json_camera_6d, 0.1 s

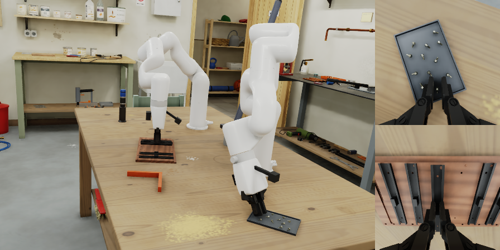R -140 55 1628, -7 96 27, 8 28 -96, 7. L 224 258 1109, 28 95 -12, -73 13 -67, 13. Camera 560, 7 -96 -27
{"right": {"position": [-0.140, 0.055, 1.628], "rotation": [0.995, 0.044, 0.094, 0.078, 0.280, -0.957], "gripper": 0.007}, "left": {"position": [0.224, 0.258, 1.109], "rotation": [0.624, -0.274, -0.731, -0.729, 0.132, -0.672], "gripper": 0.013}}

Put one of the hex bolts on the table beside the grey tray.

{"right": {"position": [-0.141, 0.066, 1.632], "rotation": [0.994, 0.048, 0.097, 0.081, 0.267, -0.960], "gripper": 0.000}, "left": {"position": [0.224, 0.259, 1.109], "rotation": [0.624, -0.275, -0.732, -0.729, 0.132, -0.672], "gripper": 0.013}}
